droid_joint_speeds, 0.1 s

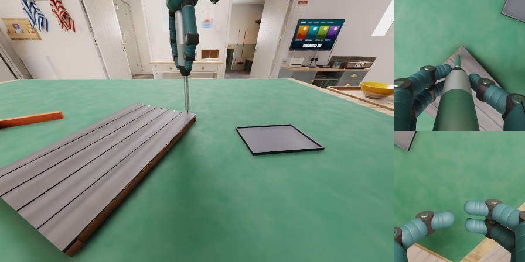R joints 98 111 -70 121 106 -84 84, 397 -399 163, 0 0 -100, 65 -76 0, 11, tips 0 -14 129, 12 13 131, -12 13 131. L joints 111 41 -67 90 -88 96 -86, 514 21 145, -1 -2 -100, -94 -35 2, 19, tips 0 18 145, 12 -17 146, -12 -18 146. Torso joints 390. Base. Camera 186 -1 175, 84 -1 -54, -1 -100 0

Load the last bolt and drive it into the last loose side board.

[0.00, 0.00, 0.00, 0.00, 0.00, 0.00, 0.00, 0.92, 0.000, 0.000, 0.000, 0.000, 0.000, 0.000, 0.000, 0.000, 0.000, 0.00, 0.00, 0.00, 0.01, 0.00, 0.00, 0.01, 0.97, 0.000, 0.000, 0.000, 0.000, 0.000, 0.000, 0.000, 0.000, 0.000, 0.000, 0.000, 0.000, 0.00]
